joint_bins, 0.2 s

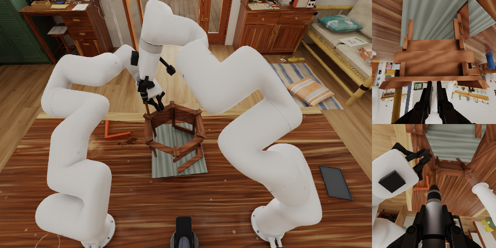R joints -102 -37 117 65 53 90 105, 490 144 365, -5 35 -94, -98 -17 -1, 29. L joints 14 47 -10 64 43 115 40, 533 102 200, -69 -47 -54, 56 -83 1, 10. Camera -84 -3 804, 64 -2 -77, -4 -100 0

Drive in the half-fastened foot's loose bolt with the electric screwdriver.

128 128 128 128 128 128 128 1 128 128 128 128 128 128 128 30
